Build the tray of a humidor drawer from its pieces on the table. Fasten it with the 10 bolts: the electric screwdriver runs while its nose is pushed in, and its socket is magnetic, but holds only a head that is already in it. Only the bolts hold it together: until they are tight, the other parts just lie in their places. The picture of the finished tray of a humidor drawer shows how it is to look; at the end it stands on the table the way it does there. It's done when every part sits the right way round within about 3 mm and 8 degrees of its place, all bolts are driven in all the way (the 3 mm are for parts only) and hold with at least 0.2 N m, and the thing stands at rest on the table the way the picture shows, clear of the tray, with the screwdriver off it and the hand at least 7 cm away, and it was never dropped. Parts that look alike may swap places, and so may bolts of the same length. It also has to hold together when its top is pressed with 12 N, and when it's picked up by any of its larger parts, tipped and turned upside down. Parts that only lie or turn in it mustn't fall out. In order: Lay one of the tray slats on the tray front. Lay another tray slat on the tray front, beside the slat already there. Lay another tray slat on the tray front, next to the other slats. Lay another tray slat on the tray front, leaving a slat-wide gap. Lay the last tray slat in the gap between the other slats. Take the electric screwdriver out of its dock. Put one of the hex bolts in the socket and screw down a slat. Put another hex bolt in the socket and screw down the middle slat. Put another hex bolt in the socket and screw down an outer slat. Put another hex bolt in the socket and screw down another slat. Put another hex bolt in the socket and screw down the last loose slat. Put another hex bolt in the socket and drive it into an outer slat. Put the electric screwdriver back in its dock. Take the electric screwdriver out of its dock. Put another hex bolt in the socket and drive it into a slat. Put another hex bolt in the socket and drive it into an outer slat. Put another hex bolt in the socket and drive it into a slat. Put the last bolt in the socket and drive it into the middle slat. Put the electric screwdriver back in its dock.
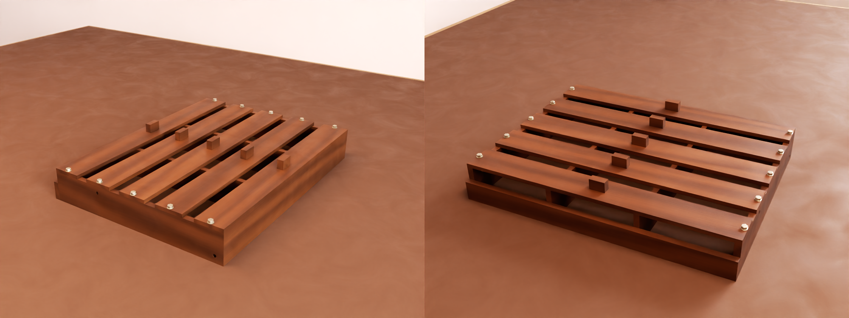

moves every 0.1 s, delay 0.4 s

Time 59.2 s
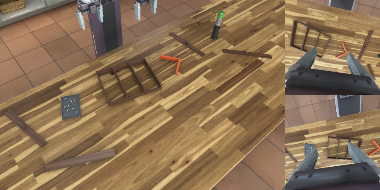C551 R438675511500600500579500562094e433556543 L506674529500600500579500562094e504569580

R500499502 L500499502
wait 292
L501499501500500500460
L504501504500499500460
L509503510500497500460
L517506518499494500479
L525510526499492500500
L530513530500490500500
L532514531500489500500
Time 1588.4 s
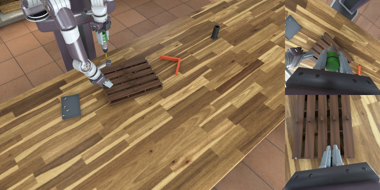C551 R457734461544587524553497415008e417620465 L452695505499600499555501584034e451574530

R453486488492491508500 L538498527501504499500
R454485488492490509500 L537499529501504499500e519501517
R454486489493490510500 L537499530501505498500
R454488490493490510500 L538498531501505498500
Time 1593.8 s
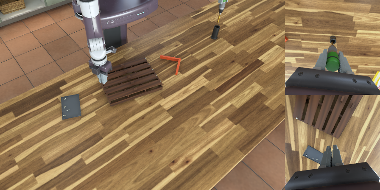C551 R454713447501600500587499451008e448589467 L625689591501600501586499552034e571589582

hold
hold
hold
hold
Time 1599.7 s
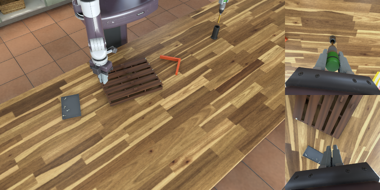C551 R454713448501600500587499451008e448589467 L626689591500600501586499552034e571589582

hold
hold
hold
hold
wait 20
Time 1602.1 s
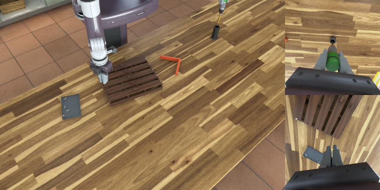C551 R454713448501600500587499451008e448589467 L626689591500600501586499552034e571589582

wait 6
L499500500
L500503499501500500500
L501509499502500501500
L500515500502500501500
L499519500
L499518501
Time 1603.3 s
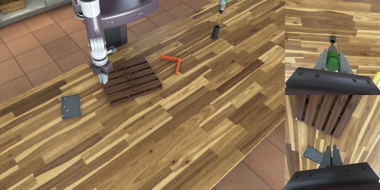C551 R454713448501600500587499451008e448589467 L626690591500600501586499552034e572589582

L498518501500500500500
L498518501
L498520500
L498522499
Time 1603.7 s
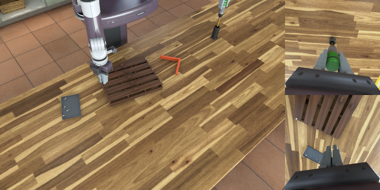C551 R455713447501600500587499451008e448589467 L627698591499600503586500552034e575594581

L498522499
L499519499
L499514499
L498509499
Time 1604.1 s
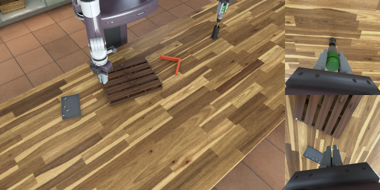C551 R454713448501600500587499451008e448589467 L627707591498600503586500552034e578599582

L498506500
L499504501
L498502501
L498501500
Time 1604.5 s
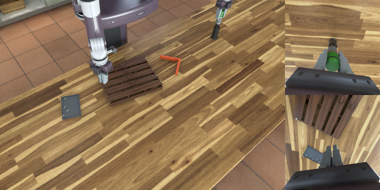C551 R454713448501600500587499451008e448589467 L627716591499600503586500552034e582606582

hold
hold
hold
hold
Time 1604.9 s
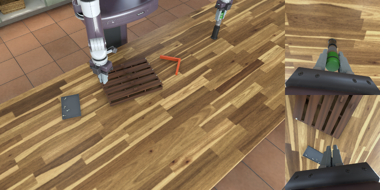C551 R454713448501600500587499451008e448589467 L627718591499600503586499552034e582607582

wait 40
L498500500499500501516
hold
hold
hold
L499500500
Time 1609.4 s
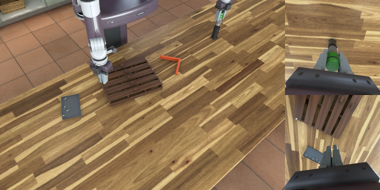C551 R454713448501600500587499451008e448589467 L627718591499600504586499552034e582608582

L499502500
L499505501499501499500
L499509501498502498500
L499511501
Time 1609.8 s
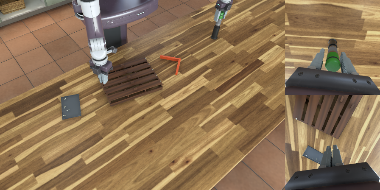C551 R454713447501600500587499451008e448589467 L627718591498600503586500552050e583608582

L498509501499501499500
L498505500
hold
L499499500
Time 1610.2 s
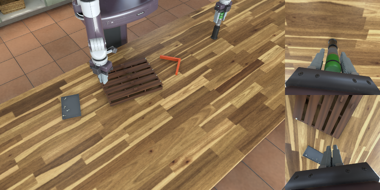C551 R454713447501600500587499451008e448589467 L627722591500600501586500550050e583610583

L499498501499500499460
L499499501499500500460
L499499501500500500464
hold
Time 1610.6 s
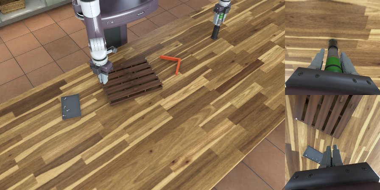C551 R454713448501600500587499451008e448589467 L627724591500600501587500550050e584612583

hold
hold
hold
hold
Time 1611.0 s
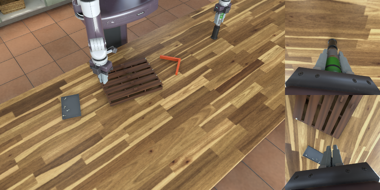C551 R454713448501600500587499451008e448589467 L627724591501600500587499550034e584612584

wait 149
R499501500500501500500 L498498500
R499504500500505500500 L497495500
R499509501500511500500 L497489500
R498516501500519500500 L498479501
R498521500500525500500 L500469501
R499524500500528500500 L500463500
R500525502500529500500 L500460499
